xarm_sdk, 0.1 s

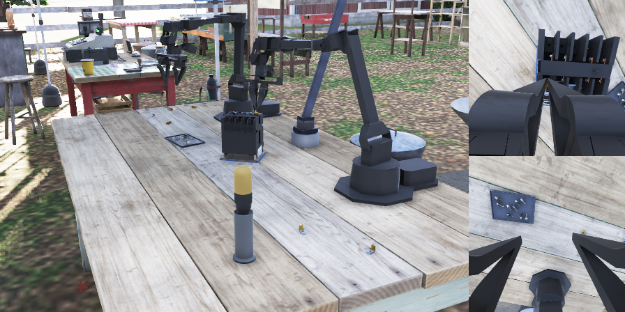R 387 -351 210, 4 0 -100, 35 -94 1, 66. L 214 44 168, 16 11 -98, 77 -63 6, 2. Camera 897 1484 525, -36 -88 -31, -92 39 -2
right.set_servo_cartesian([387.3, -351.1, 209.9, 179.5, -2.0, 20.7])
right.set_gripper_position(850)
left.set_servo_cartesian([213.8, 44.4, 168.1, 176.7, -10.5, 51.4])
left.set_gripper_position(20)

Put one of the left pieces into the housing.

right.set_servo_cartesian([387.5, -351.3, 209.7, 179.5, -2.0, 20.7])
left.set_servo_cartesian([214.8, 45.0, 159.9, 176.5, -10.8, 51.6])
left.set_gripper_position(0)
